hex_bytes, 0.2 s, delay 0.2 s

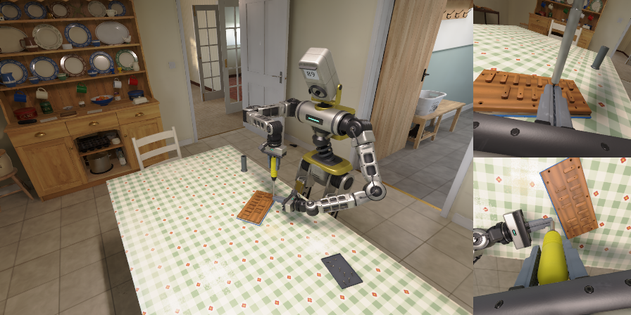R 156 655 1115, 0 100 1, -78 0 62, 32. L 168 851 1113, -76 15 63, 63 -1 77, 1. Base. Camera 936, -2 47 88, 100 5 0

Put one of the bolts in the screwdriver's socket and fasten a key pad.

8007F47FF8087EF5FFFFE800800800800800800FFF800800800
